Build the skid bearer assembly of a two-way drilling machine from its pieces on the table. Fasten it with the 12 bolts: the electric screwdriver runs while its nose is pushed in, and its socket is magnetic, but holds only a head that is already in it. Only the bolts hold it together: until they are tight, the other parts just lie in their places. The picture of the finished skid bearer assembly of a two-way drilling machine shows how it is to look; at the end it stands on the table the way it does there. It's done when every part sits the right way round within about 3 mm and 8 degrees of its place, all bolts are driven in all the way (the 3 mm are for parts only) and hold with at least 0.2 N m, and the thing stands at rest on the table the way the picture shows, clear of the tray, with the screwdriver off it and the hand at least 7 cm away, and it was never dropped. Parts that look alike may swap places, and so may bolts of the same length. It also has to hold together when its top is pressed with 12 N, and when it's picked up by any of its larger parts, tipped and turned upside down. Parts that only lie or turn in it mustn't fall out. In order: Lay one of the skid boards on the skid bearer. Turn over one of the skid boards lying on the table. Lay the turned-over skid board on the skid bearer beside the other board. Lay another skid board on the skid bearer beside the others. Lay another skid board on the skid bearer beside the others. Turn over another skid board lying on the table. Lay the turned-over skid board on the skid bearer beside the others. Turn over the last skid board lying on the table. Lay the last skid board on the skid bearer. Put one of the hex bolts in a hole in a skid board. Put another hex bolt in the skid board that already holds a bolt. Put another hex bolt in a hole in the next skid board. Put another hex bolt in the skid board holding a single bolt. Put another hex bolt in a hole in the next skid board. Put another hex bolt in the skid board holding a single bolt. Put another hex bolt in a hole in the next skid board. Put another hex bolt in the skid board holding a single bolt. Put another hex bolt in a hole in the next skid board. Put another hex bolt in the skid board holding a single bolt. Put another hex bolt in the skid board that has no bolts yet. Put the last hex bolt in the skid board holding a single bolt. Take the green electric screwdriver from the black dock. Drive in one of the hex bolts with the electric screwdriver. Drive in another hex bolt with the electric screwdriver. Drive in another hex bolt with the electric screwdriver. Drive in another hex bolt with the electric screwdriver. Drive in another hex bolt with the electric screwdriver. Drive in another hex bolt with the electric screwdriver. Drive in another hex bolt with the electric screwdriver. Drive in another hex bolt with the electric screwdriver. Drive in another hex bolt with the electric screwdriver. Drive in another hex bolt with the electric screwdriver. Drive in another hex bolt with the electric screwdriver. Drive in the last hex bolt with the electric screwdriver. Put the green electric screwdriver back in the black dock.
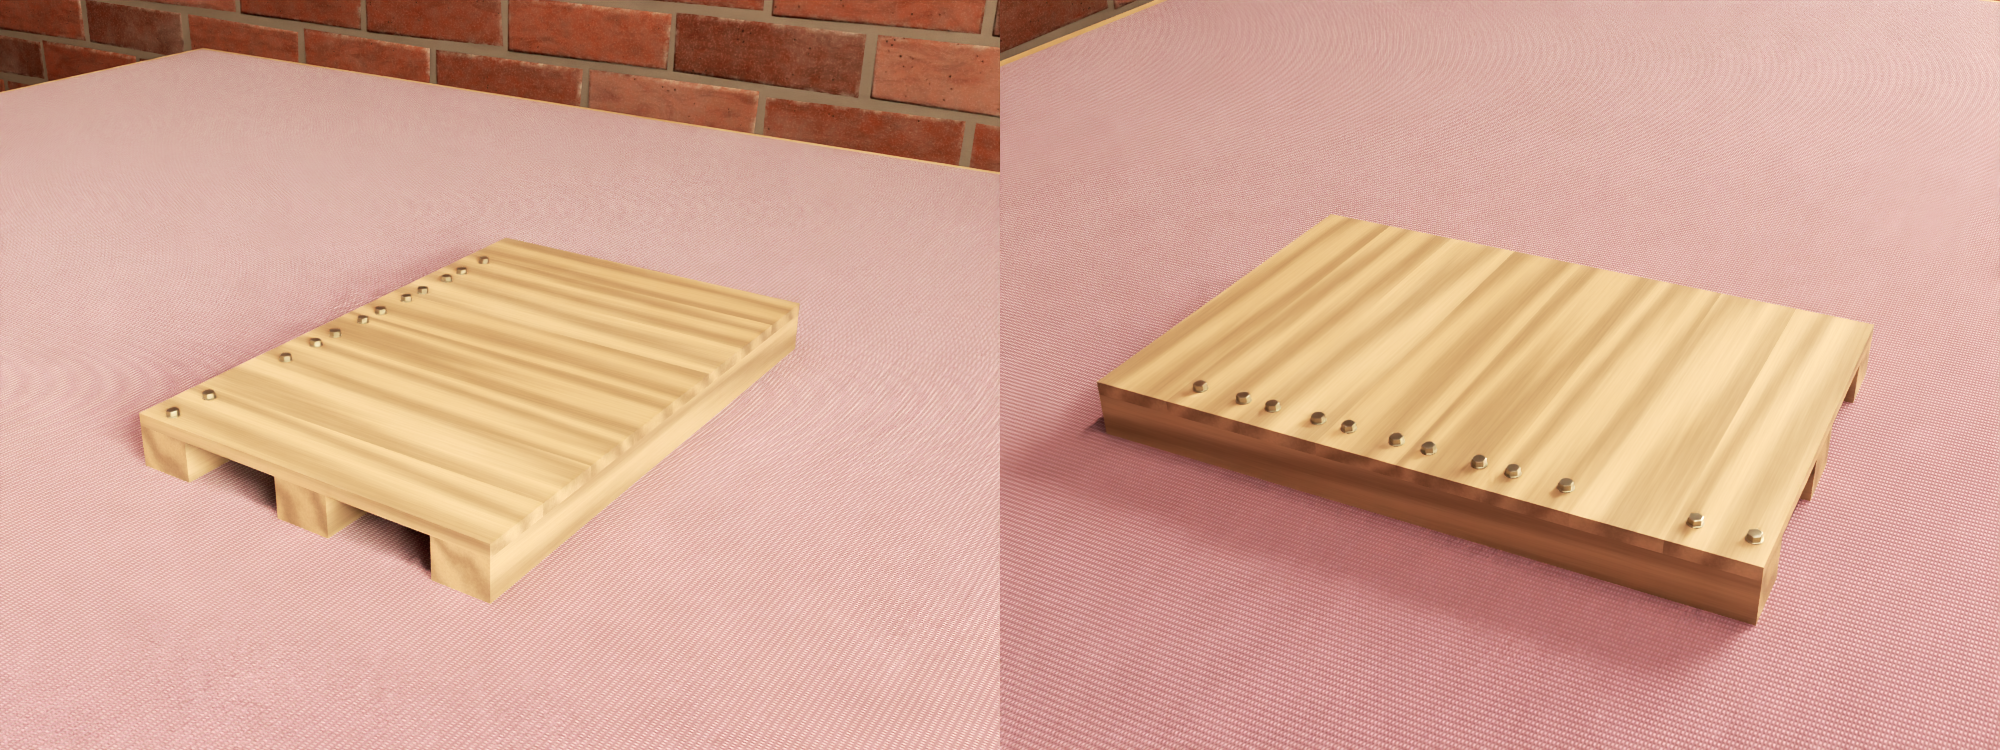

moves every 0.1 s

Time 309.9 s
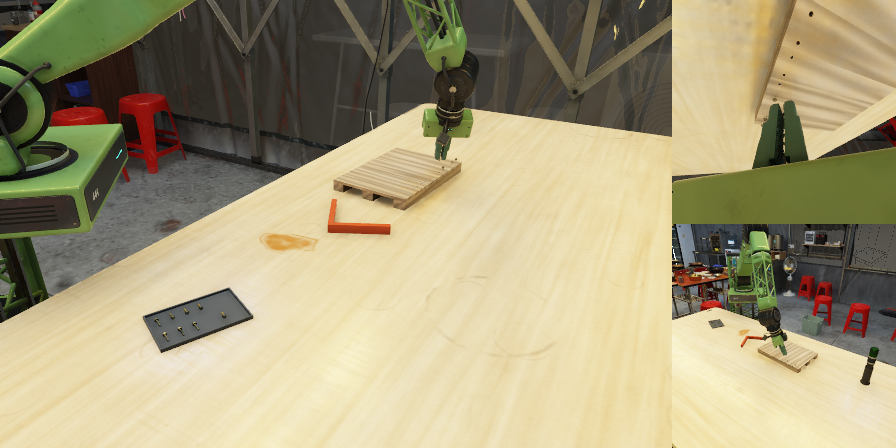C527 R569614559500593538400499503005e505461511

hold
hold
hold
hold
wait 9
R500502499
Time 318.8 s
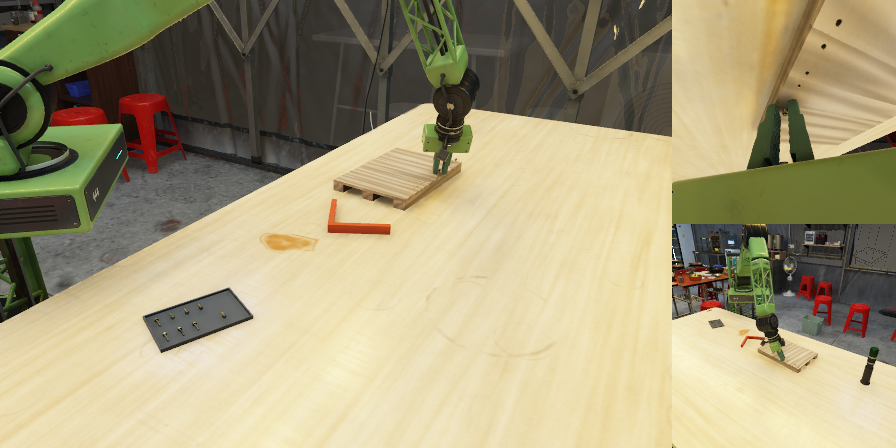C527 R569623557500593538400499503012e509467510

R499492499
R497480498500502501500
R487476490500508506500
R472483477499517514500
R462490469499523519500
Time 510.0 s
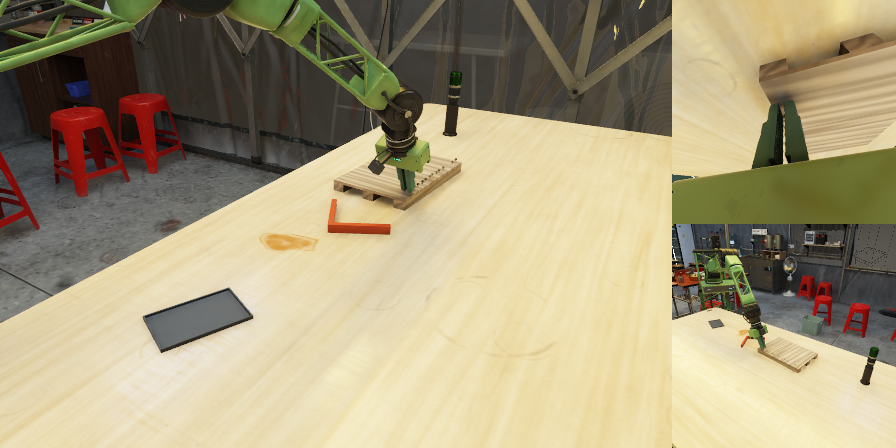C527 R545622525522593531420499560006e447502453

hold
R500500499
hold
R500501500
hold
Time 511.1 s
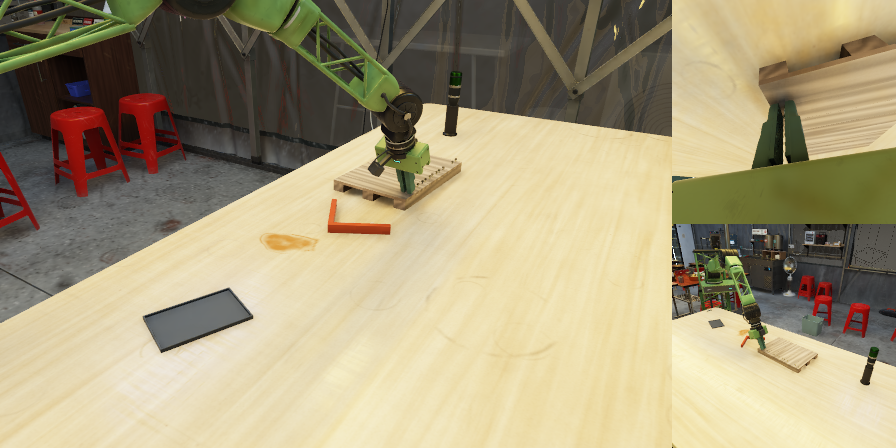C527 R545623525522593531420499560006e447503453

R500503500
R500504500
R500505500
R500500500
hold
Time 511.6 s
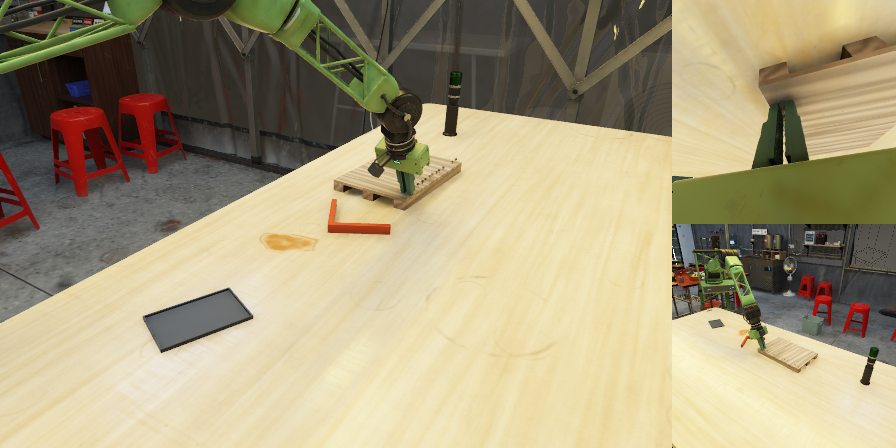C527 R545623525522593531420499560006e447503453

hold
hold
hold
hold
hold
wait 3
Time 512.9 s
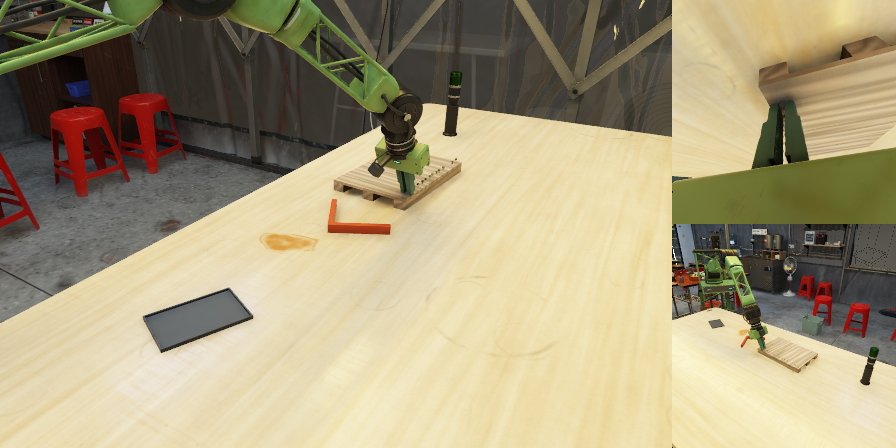C527 R545623525522593531420499560006e447503453

hold
hold
hold
hold
hold
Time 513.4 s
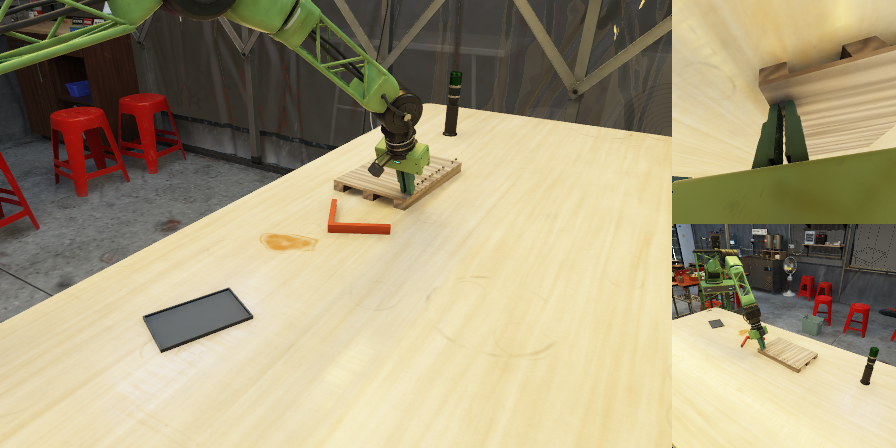C527 R545623525522593531420499560006e447503453

hold
hold
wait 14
R500500500500500500514
R500500500500500500506
hold
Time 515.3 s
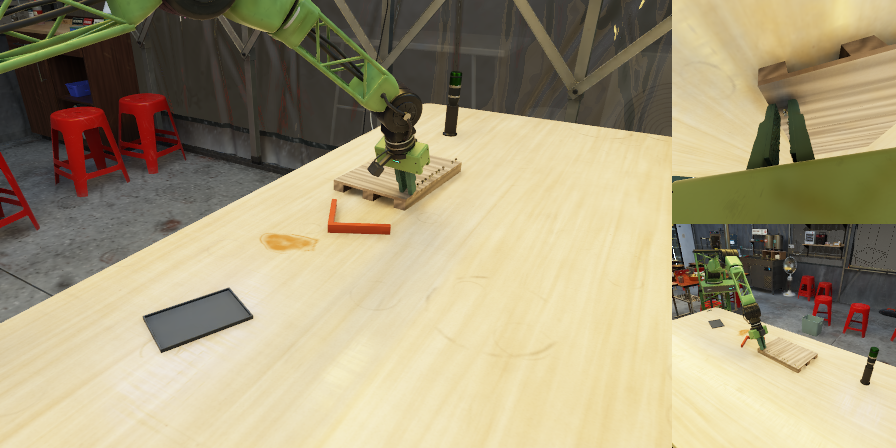C527 R545623525522593531420499560012e447503453

hold
hold
hold
R500500499
hold
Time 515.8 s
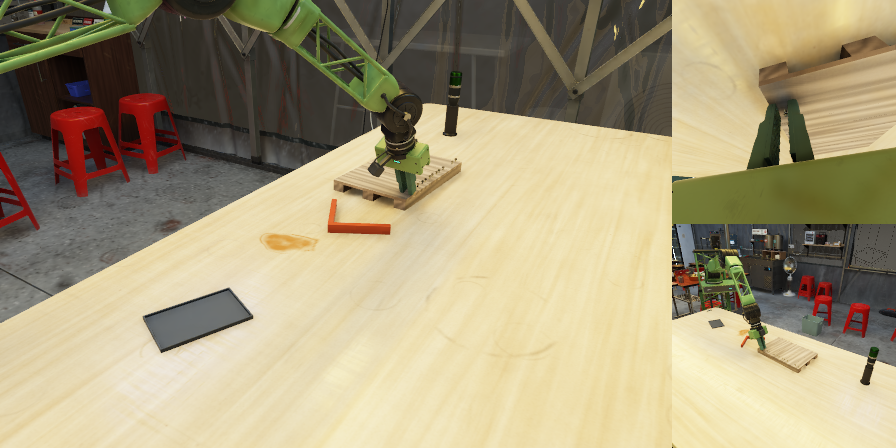C527 R545623525522593531420499560012e447503453

R500496500
R499485501
R497473501499498500540
R492464502495491501540
R487461503492484502540
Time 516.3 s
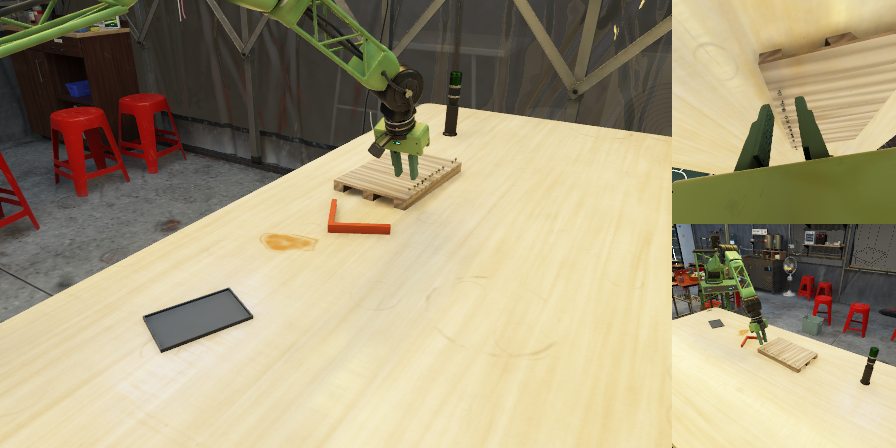C527 R543611525519594528415501552036e445496453

R485458504490481503532
R484456504490481503500
R483457504490481503500
R482456504490481503500
R483457503489481503500
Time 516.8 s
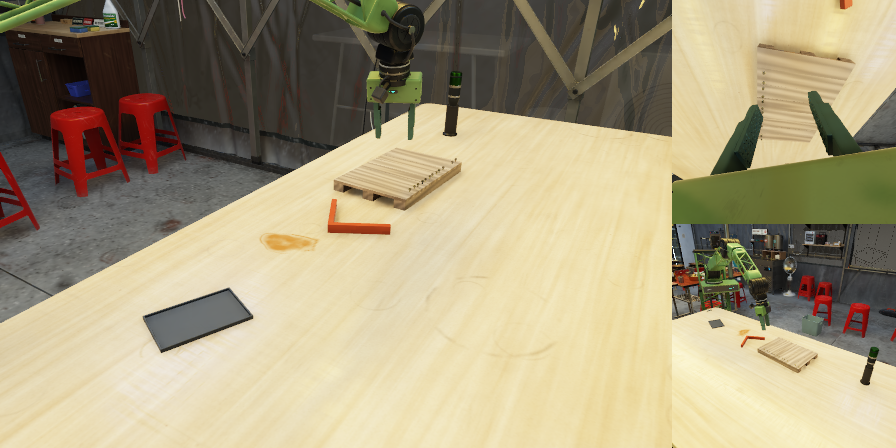C527 R534587527506599516402503519061e440488455

R484459504490482503500
R485461504491483503500
R487465503492485502500
R490472502493488502500
R492478501495492501500
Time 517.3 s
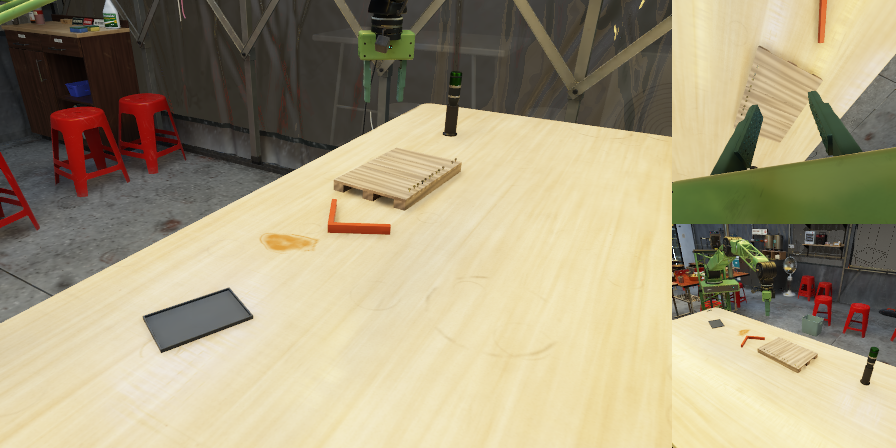C527 R528569529500600503400500493061e435485460

R496489501497496501500
hold
hold
hold
hold
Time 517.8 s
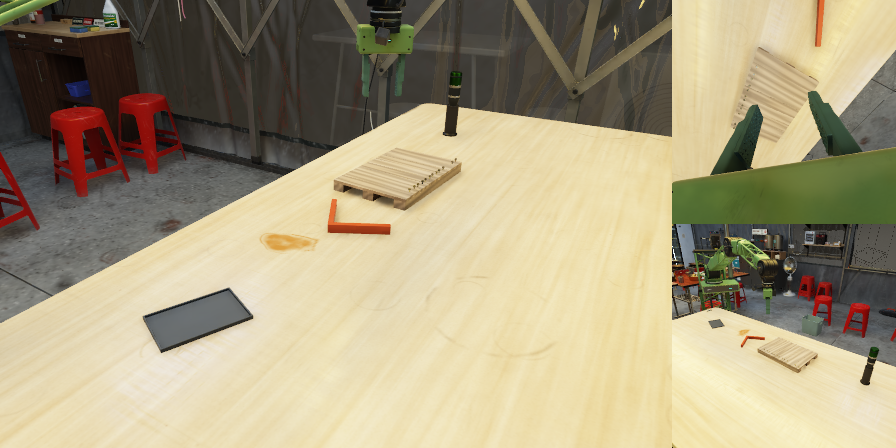C527 R527567529499600500401499490061e435485461

hold
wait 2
B502501500
B506504500
B513507501
B520511501
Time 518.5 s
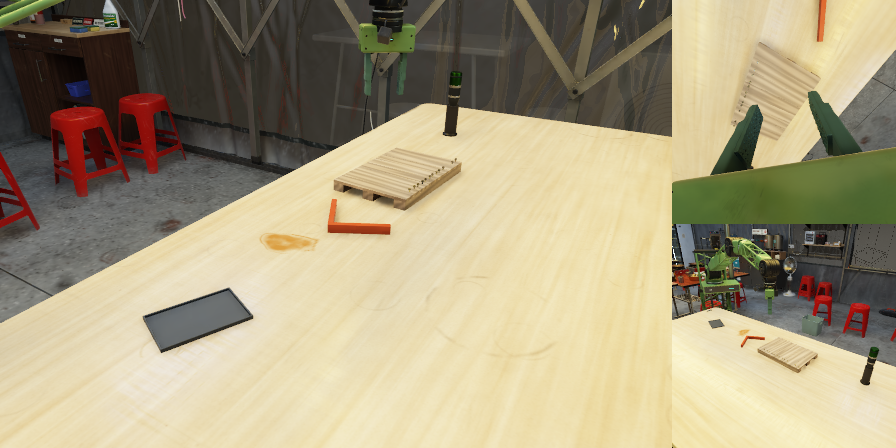C527 R529566533499600500401499489061e436485463

B526515502
B532519502
B538522502
B543524502
B547527503
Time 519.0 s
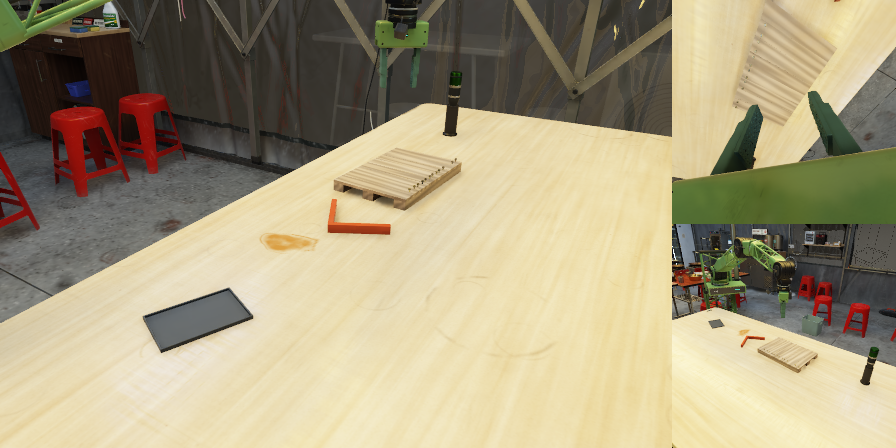C527 R538567551499600500401499489061e447485482

B551529503
B556531503
B559533503
B561534504
B562534504
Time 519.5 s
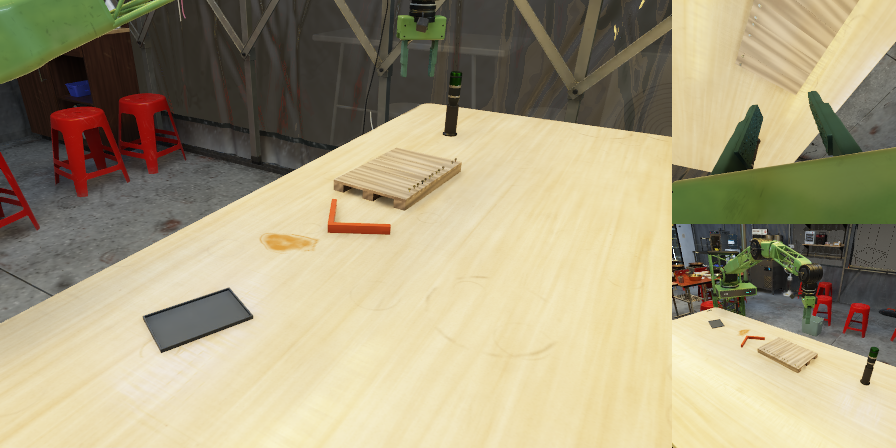C527 R556567587499600500401499487061e464485513

B563535503
B564535503
B564534504
B562534504
B560533504
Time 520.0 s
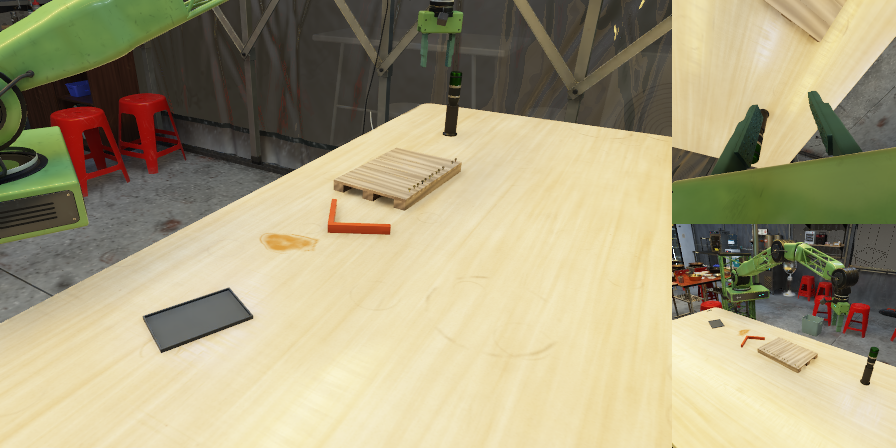C527 R574567623499600500401499486061e483485548

B558531503
B556529503
B552527503
B547524503
B542522502
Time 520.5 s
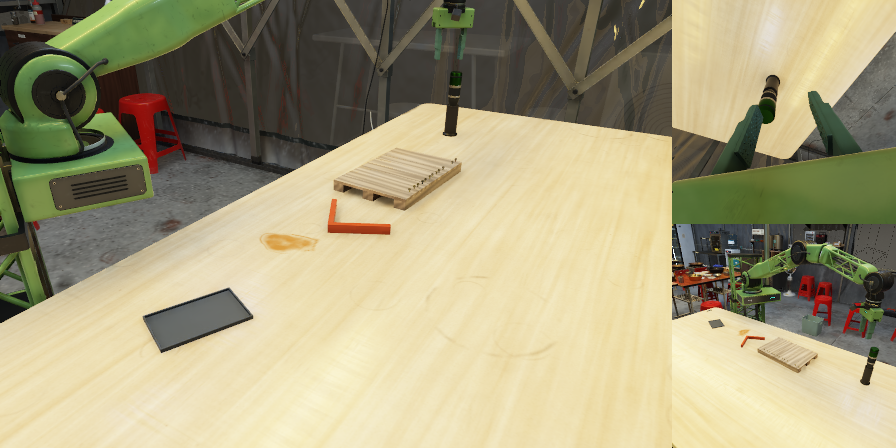C527 R589567652499600500401499485061e499485577

B536519502
B531516502
B525513502
B518509501
B511505500
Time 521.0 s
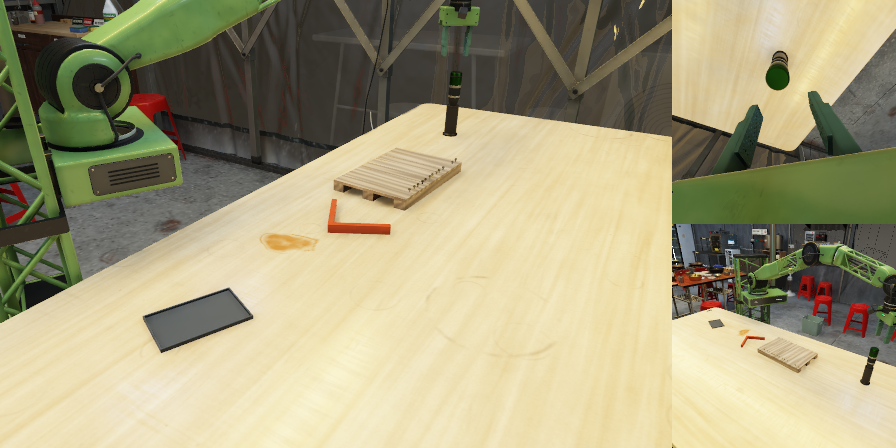C527 R596567667499600500401499484061e508485593

B505503500
hold
hold
hold
hold
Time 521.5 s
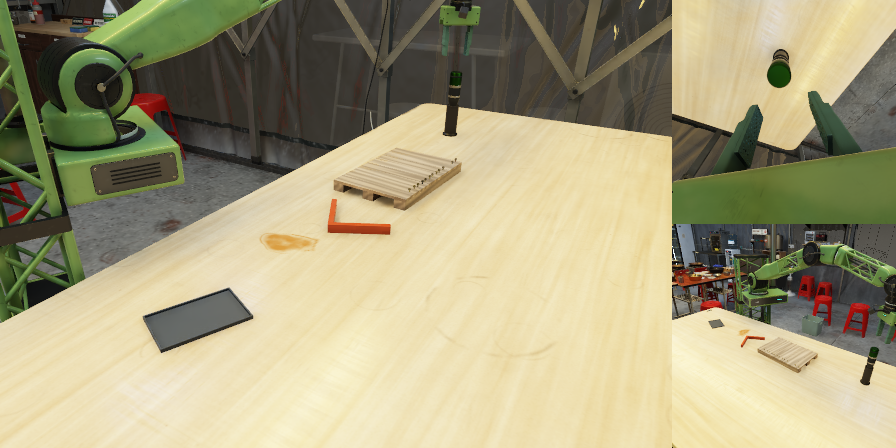C527 R597567667499600500401499484061e508485594

hold
hold
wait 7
R501507496
R502518491
R503529488
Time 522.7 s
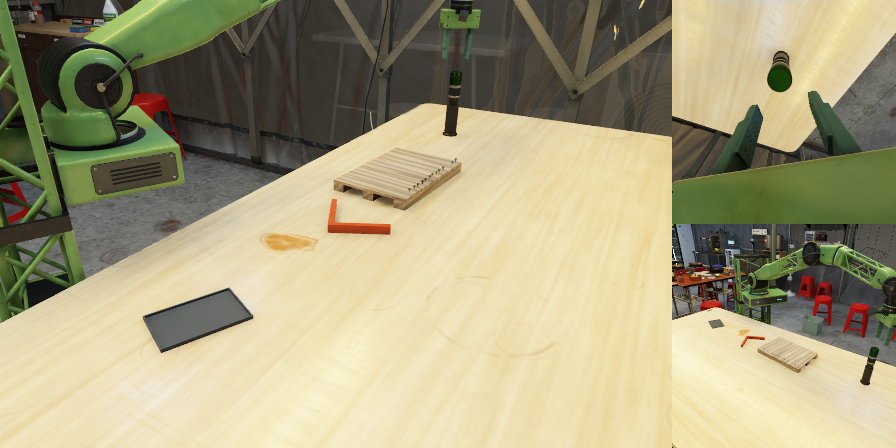C527 R597570666499600500401499484061e509485593

R503537487
R503542490
R502542495
R500538499
R500533500
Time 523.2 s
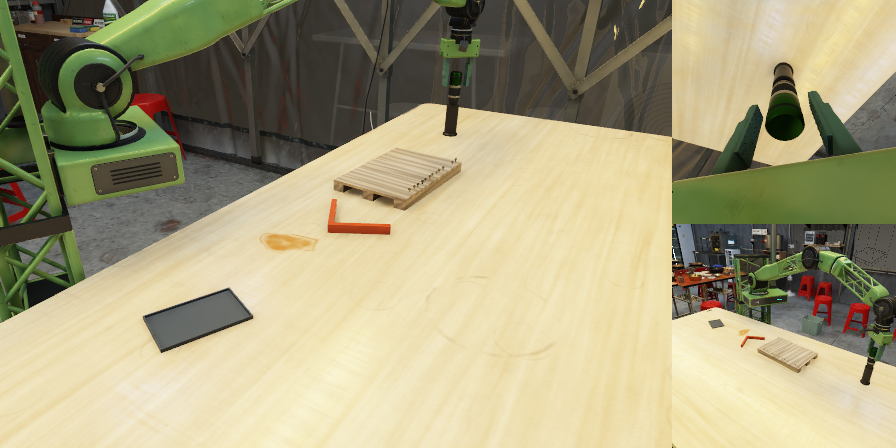C527 R598591662499600500401499484061e512491593

R501526500
R501519500
R500511500
hold
hold
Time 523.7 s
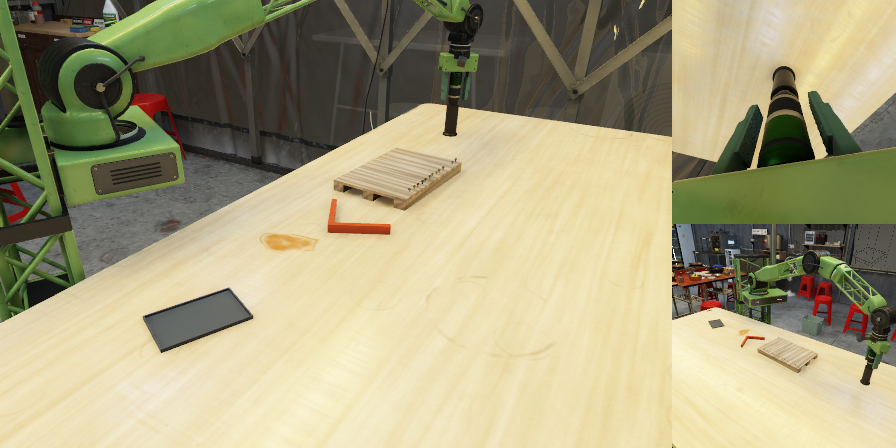C527 R598600662499600500401499484061e513495594

hold
hold
R500500500500500500460
R500500500500500500460
R500500500500500500460
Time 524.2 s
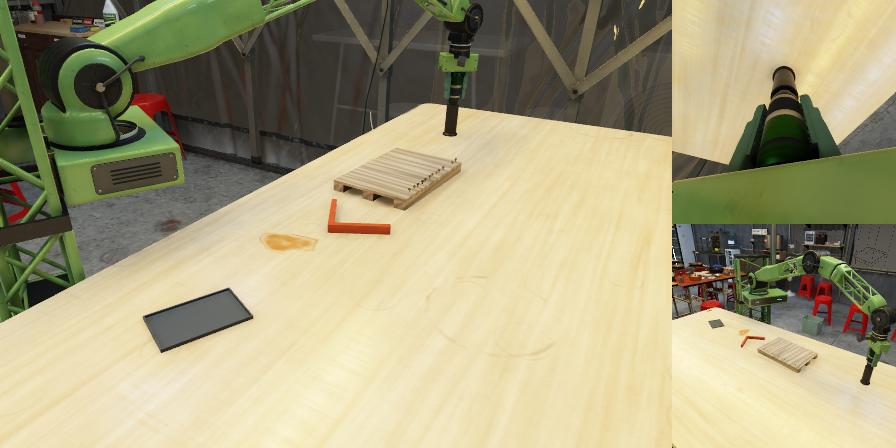C527 R598600662499600500401499484040e513495594

R500500500500500500460
hold
hold
hold
hold
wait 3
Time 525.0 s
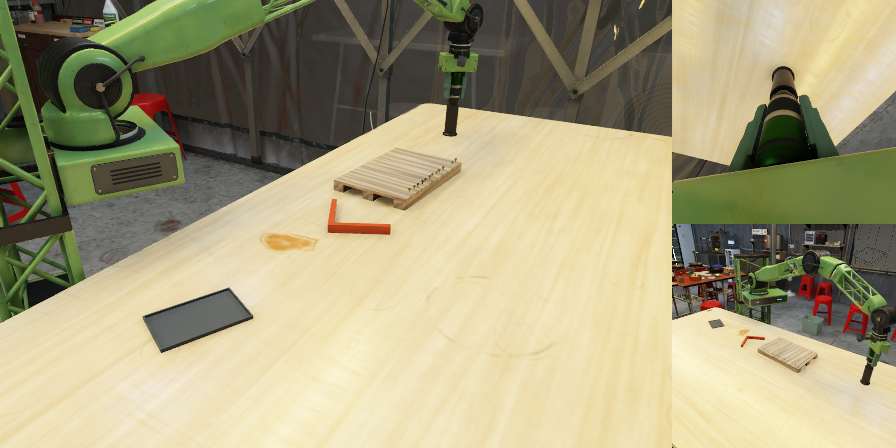C527 R598600662498600500401498484038e513496594

R501498500
R501489500
R501478500
R500466500
R500460500
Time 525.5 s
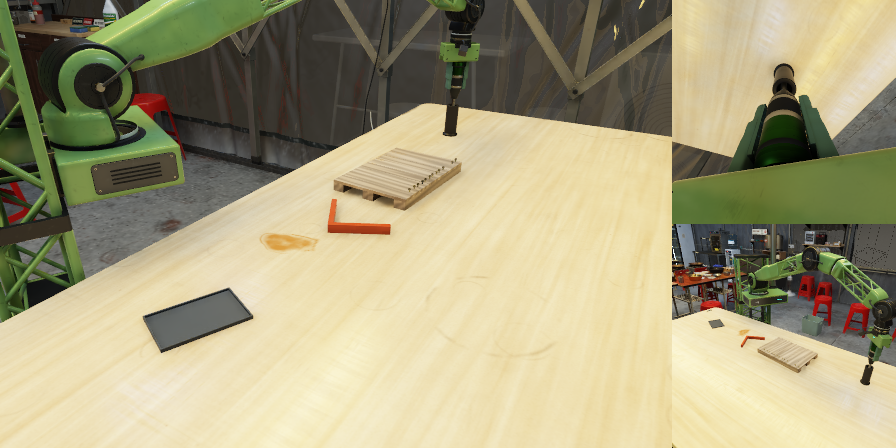C527 R598590662499600500401499484038e512491593

R500458500
R500460499
R500466500
R499472500
R499485500
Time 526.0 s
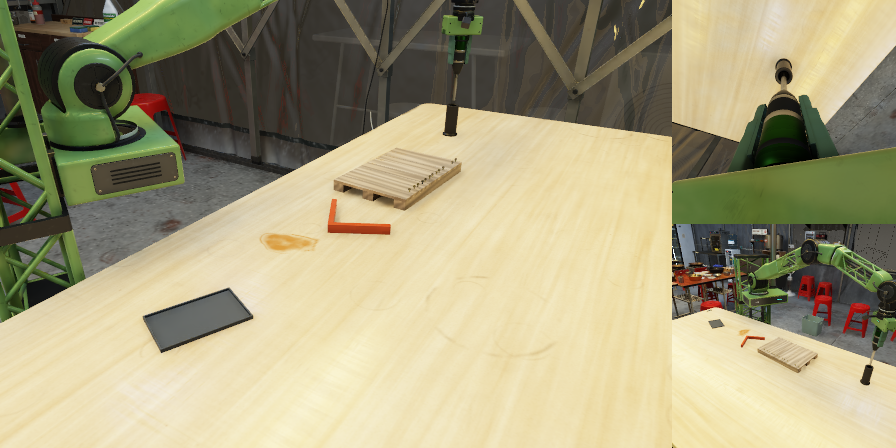C527 R598572662499600500401499484038e510483591

hold
hold
hold
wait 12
R500498500499499500500
R499494498499496500500
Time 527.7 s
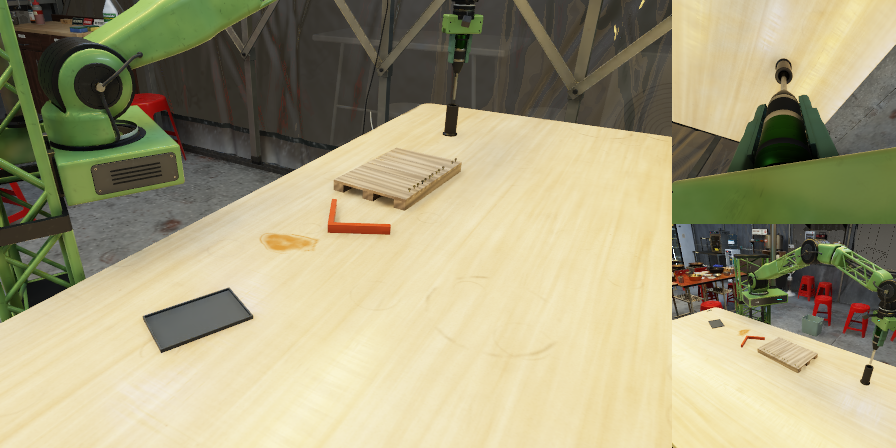C527 R598572662499600500401499484038e509483591

R498490495500492500500
R497494490500485500500
R495504486500478500500
R494512484500474501500
R493511483500473500500
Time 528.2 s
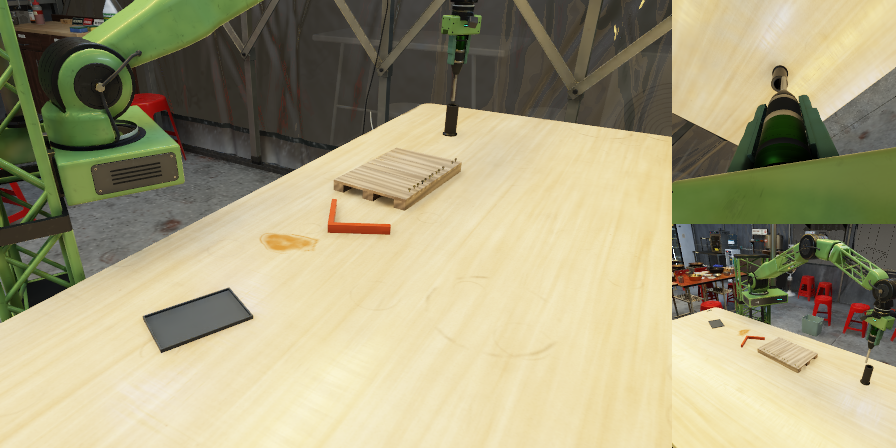C527 R596573656499600500411499454038e508476588

R494510484500473500500
R493510484500473500500
R494512484500473500500
R494512484500475500500
R496507489500484500500
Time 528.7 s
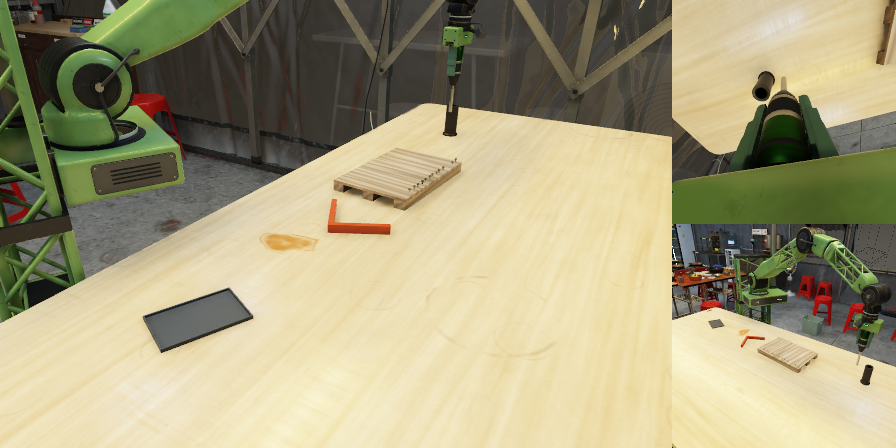C527 R592580648499600500444499417038e507470584

R499503496500494500500
hold
R500499500
R500499499500500500500
B497498499
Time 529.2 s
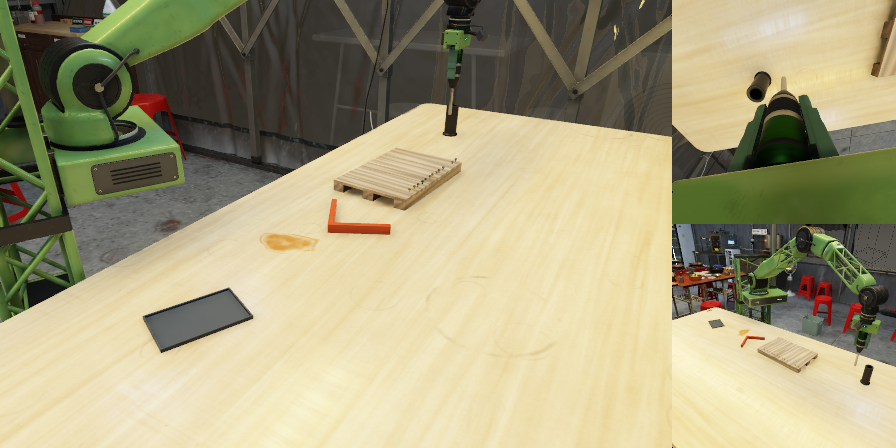C527 R592581647499600500449499414038e507469583

B488494496
B476488492
B464481488
R500498499 B454476485
B448472483
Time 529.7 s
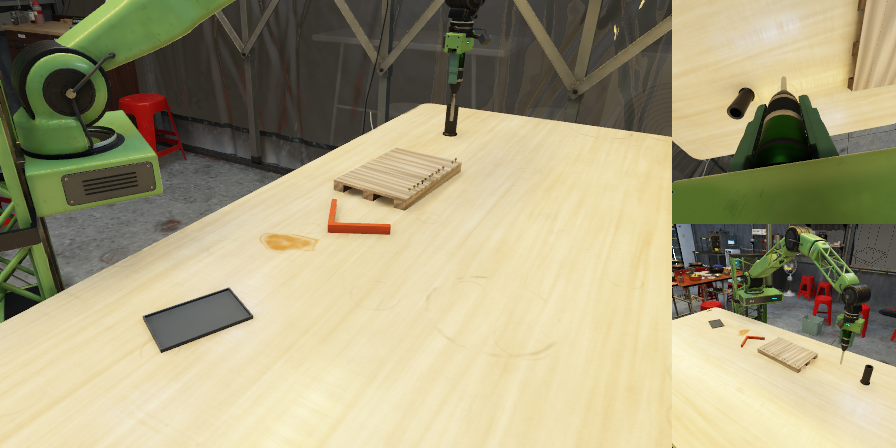C527 R589581626499600500446499416038e502469565

B447470482
B448471482
B453473484
B461476487
B471482490
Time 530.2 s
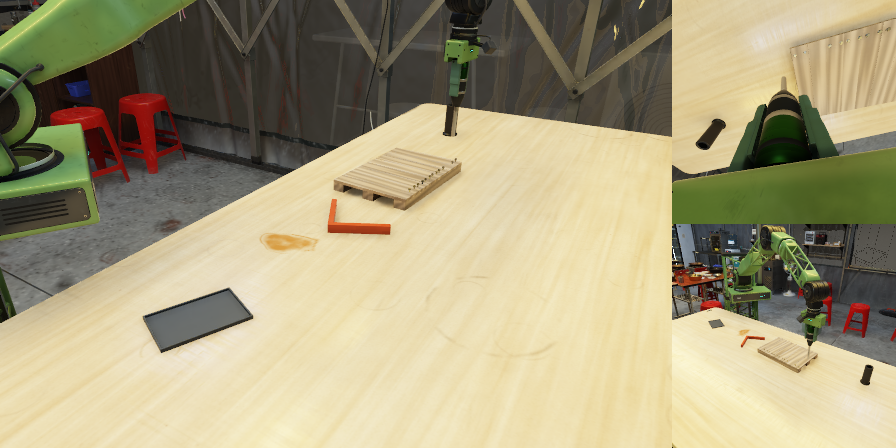C527 R582580586499600500441500419038e492469531

B483489493
hold
hold
hold
hold
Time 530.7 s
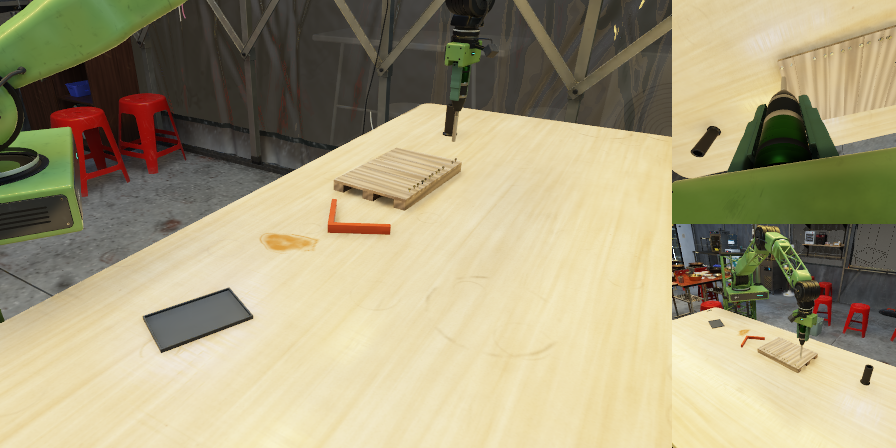C527 R581581579499600500440499420038e490469525

hold
hold
hold
hold
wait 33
R503506499
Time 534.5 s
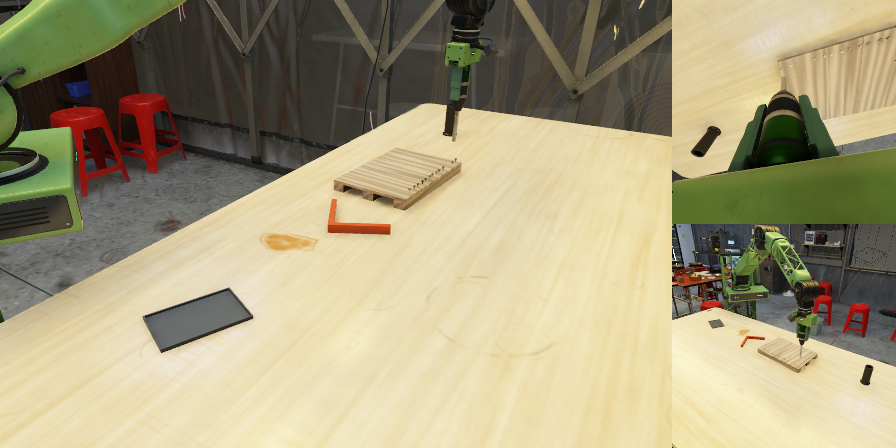C527 R581581579499600500440499420038e490469525

R507517497
R508524497
R505521498
R502512500
hold
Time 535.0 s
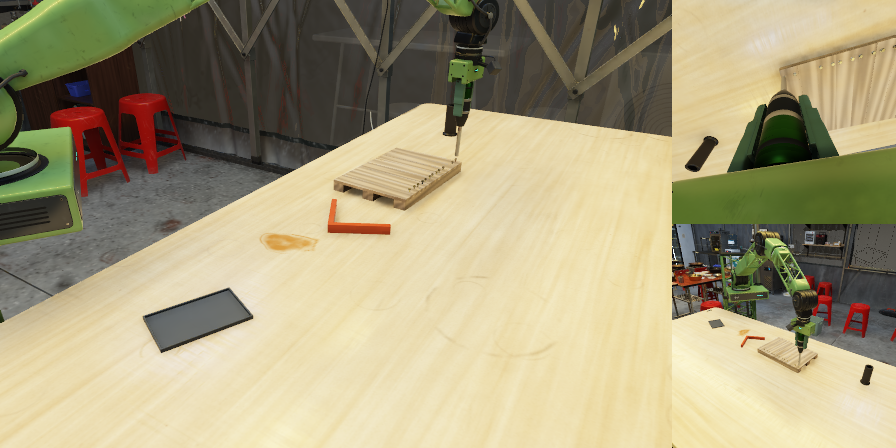C527 R584590578499600500440499420038e494476525

hold
hold
hold
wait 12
R499500499
R499502499
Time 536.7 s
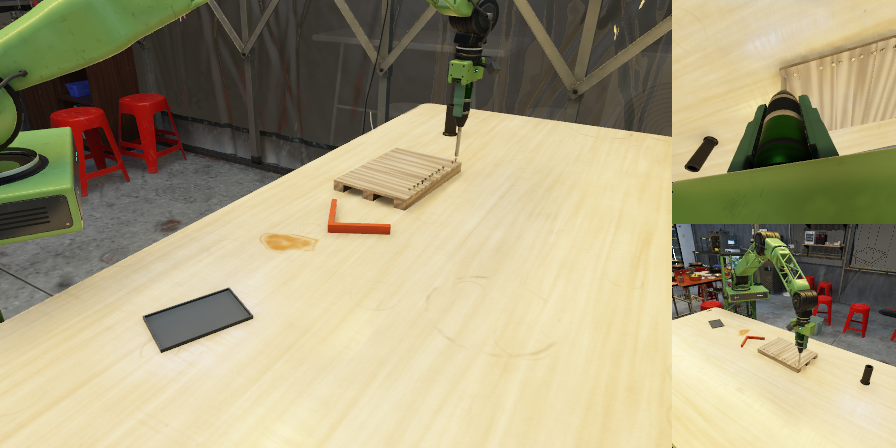C527 R584591578499600500440499420038e494476525

R499504499
R500504500
R500503500
R500503500
hold
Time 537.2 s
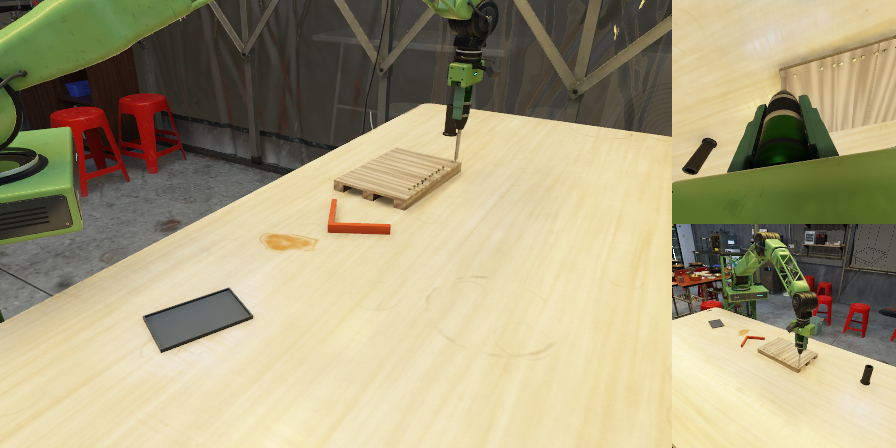C527 R584593578499600500440499420038e494477525

R500503500
R500503500
hold
R500504500
hold
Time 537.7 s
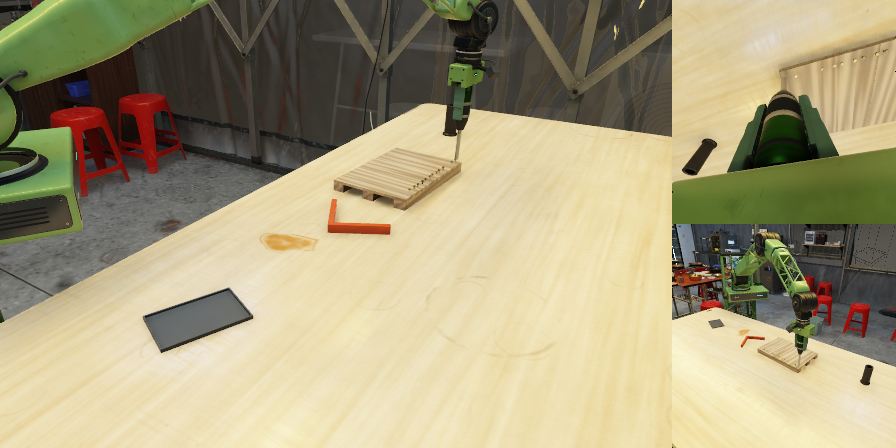C527 R584593578499600500440499420038e494477525

hold
hold
hold
hold
R500504501
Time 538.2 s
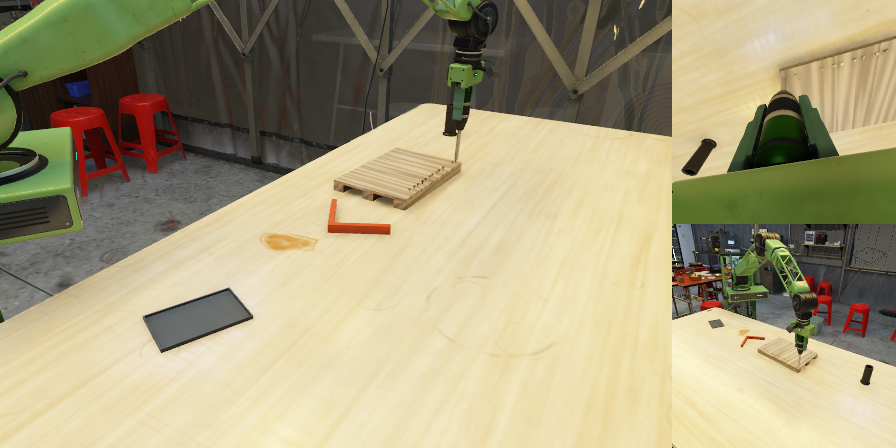C527 R584593578499600500440499420038e494477526

hold
R500504500
hold
R500504500
hold
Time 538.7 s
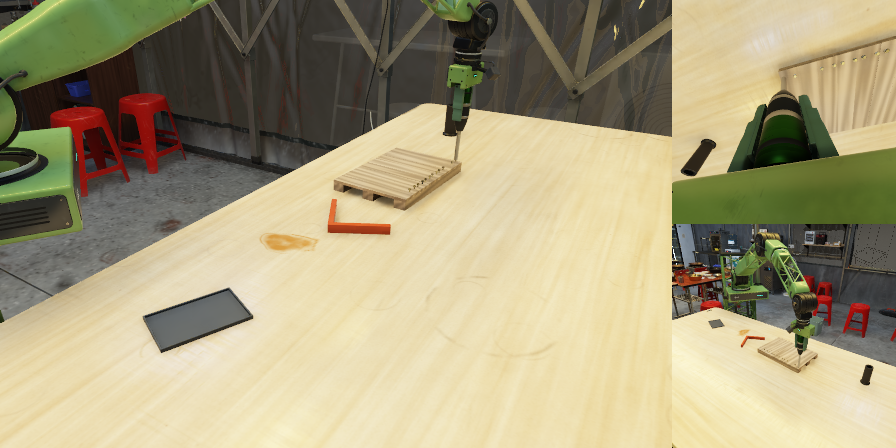C527 R584594578499600500440499420038e494477526

hold
hold
R500504500
R500505500
hold
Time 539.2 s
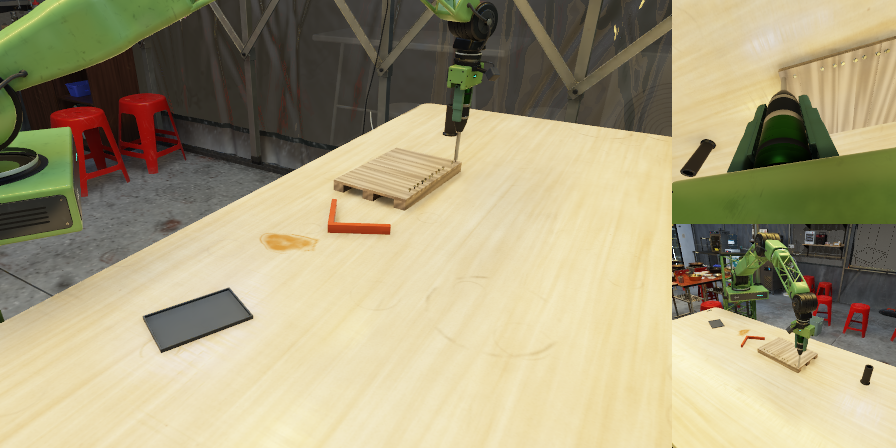C527 R584594578499600500440499420038e494477526

hold
hold
hold
hold
hold
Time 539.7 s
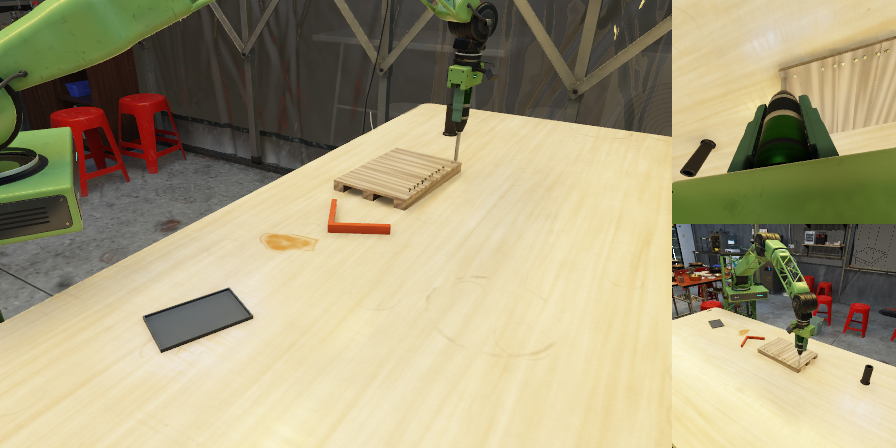C527 R584594578499600500440499420038e494477526

hold
hold
R500505500
hold
hold
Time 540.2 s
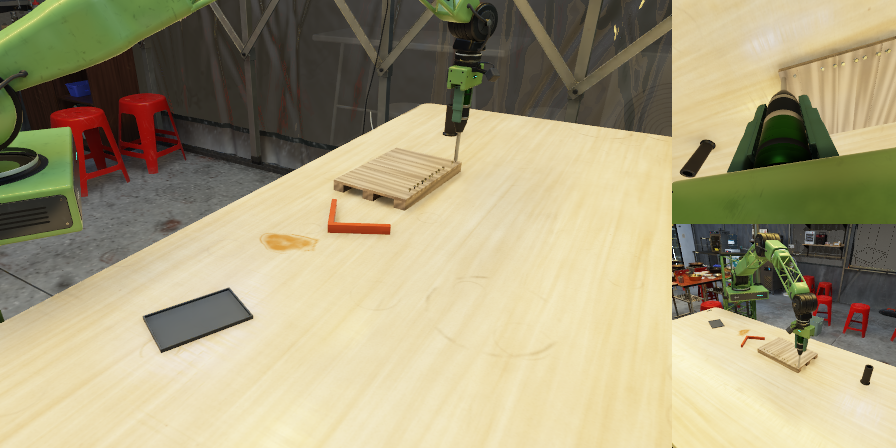C527 R584594578499600500440499420038e494478526

hold
hold
R500504500
R500505500
hold
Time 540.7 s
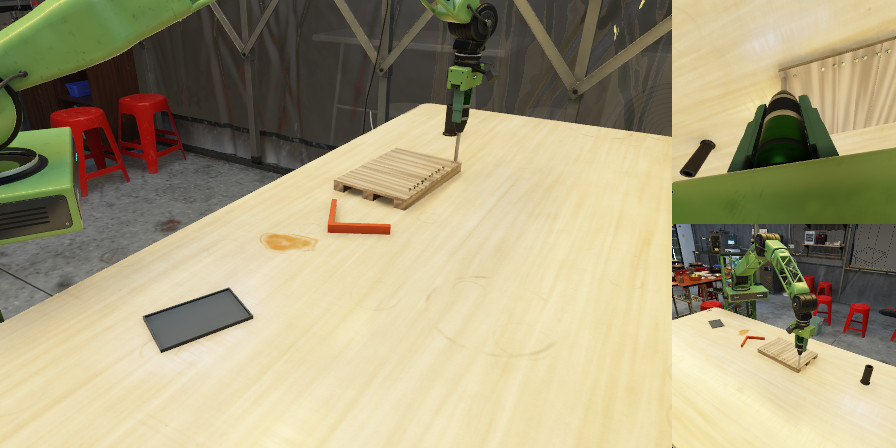C527 R584594578499600500440499420038e494478526

hold
hold
hold
hold
hold
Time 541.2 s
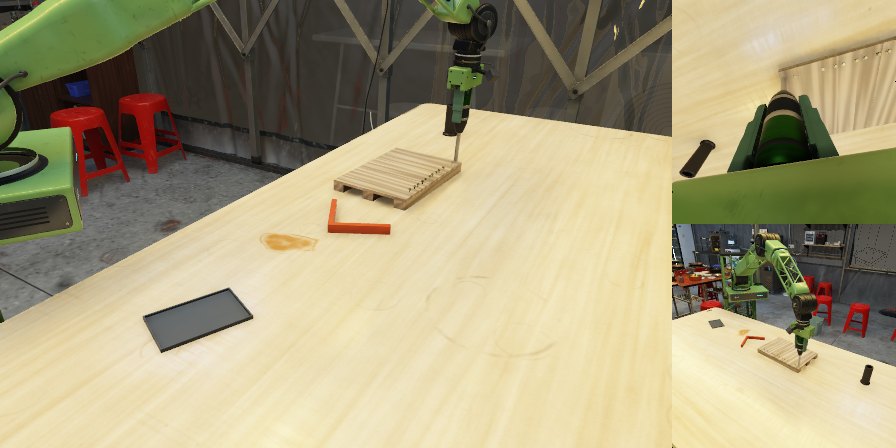C527 R584595578499600500440499420038e494478526

R500505500
hold
hold
hold
hold
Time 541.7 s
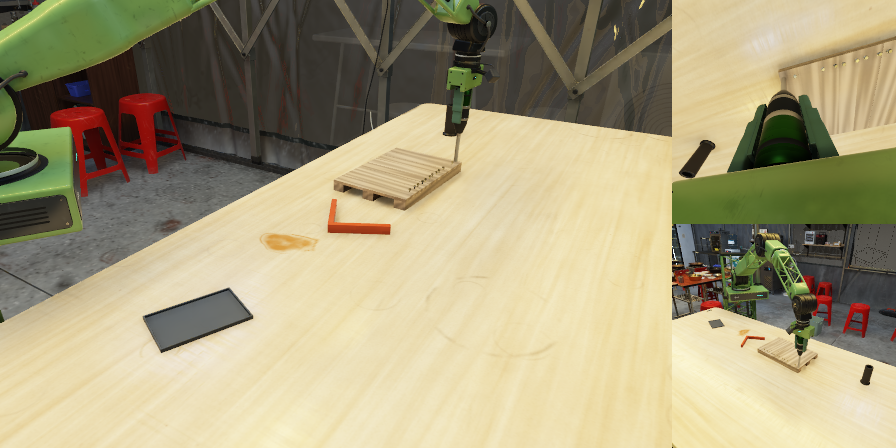C527 R583595578499600500440499420038e494478526

hold
hold
R501505500
hold
hold
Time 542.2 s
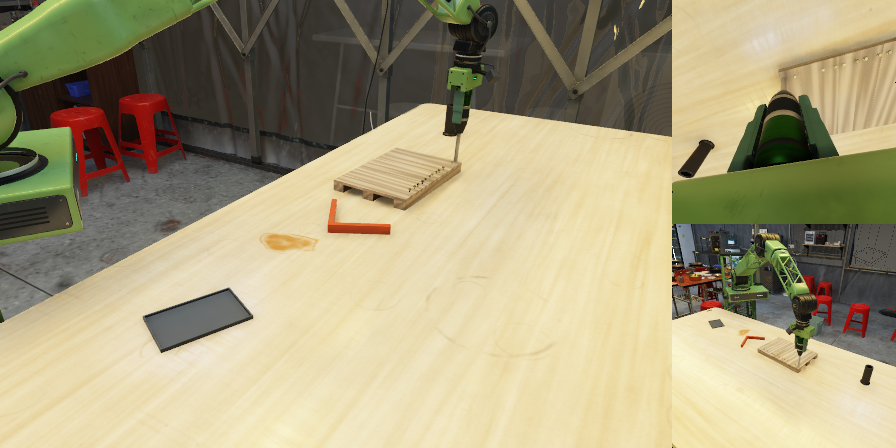C527 R584595578498600500440499420038e495478526

hold
hold
hold
hold
hold
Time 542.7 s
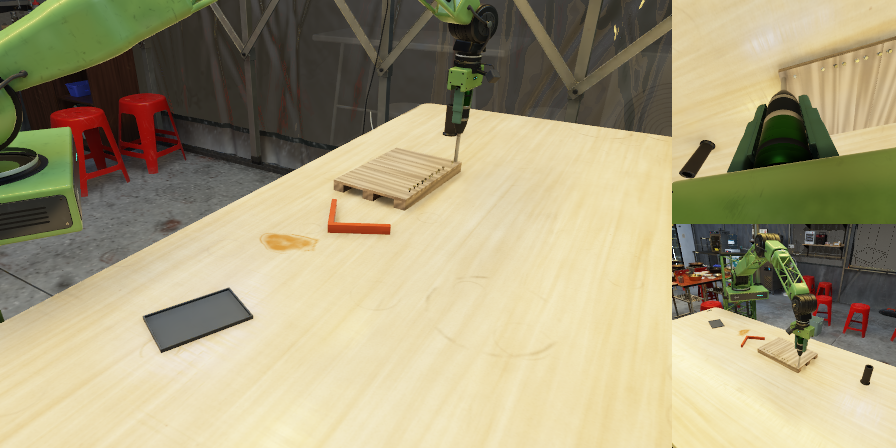C527 R584595578499600500440499420038e495478525

R500505501
hold
hold
hold
hold
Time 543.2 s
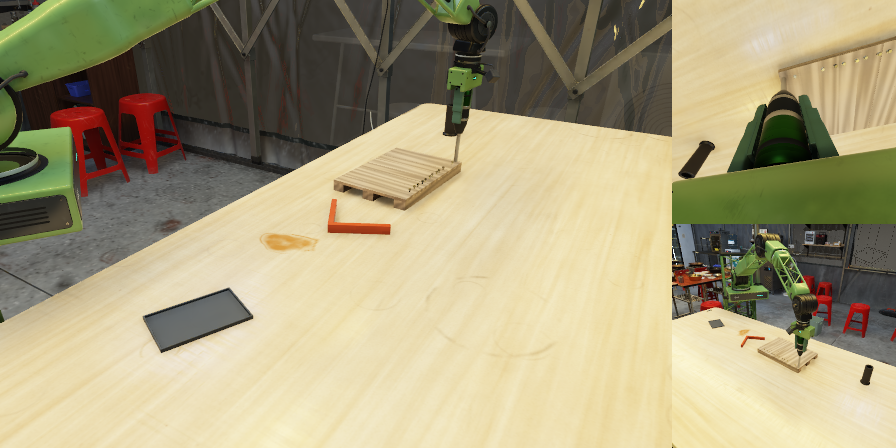C527 R584595578499600499440499420038e495478526

hold
hold
hold
hold
hold
